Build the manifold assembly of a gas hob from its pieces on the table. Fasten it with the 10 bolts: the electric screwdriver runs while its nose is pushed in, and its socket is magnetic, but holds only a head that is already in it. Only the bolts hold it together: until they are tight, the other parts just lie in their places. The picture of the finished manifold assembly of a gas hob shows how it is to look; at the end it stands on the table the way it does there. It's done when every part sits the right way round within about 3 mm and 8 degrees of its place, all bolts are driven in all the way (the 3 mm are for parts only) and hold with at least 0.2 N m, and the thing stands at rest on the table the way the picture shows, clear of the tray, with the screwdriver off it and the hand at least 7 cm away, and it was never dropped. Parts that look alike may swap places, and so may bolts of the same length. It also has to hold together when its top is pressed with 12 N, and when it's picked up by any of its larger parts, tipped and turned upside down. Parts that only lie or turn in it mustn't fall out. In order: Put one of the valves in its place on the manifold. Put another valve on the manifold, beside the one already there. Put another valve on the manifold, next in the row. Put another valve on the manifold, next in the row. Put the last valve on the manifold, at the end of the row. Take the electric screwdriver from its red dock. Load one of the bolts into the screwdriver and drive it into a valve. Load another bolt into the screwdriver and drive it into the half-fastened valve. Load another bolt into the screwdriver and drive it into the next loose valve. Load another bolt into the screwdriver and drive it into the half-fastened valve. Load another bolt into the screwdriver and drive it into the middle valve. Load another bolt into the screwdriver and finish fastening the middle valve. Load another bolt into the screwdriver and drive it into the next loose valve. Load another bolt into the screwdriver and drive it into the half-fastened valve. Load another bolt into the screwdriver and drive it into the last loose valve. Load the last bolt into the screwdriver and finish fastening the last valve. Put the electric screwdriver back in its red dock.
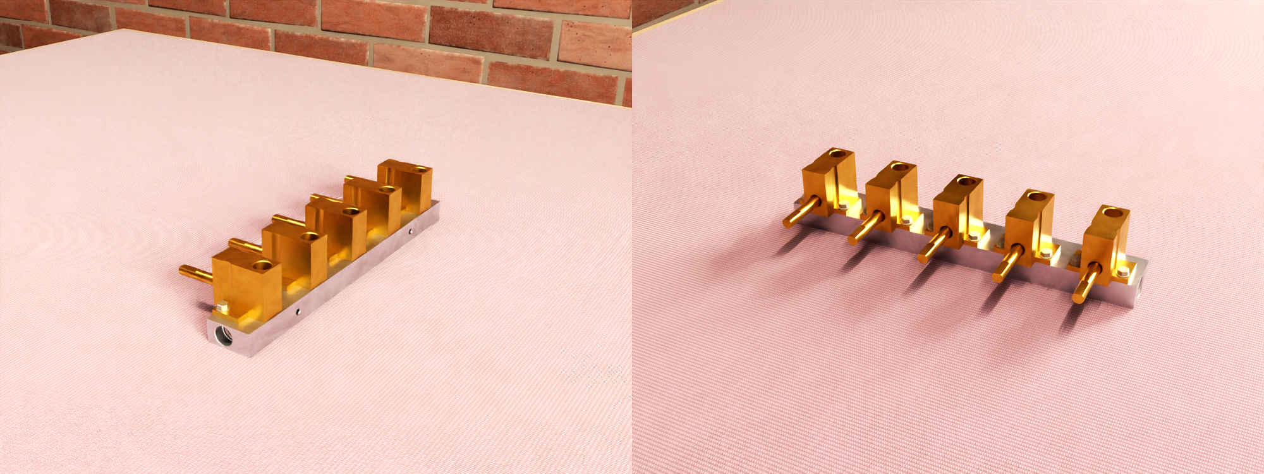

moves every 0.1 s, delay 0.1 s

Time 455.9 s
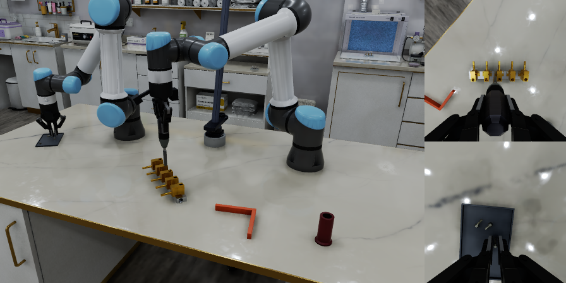C523 R315663651497599510596500527008 L460613540500600500456500590033

hold
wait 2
R500501500
R500502500
R500503501
R500504501
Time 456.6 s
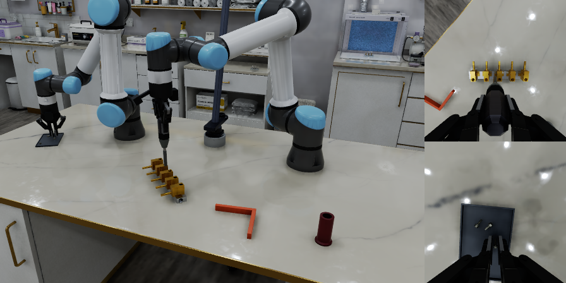C523 R315664651497599510596500527008 L460613540500600500456500590033

R500504500
R500503500
R500503500
R500503500
R500503500
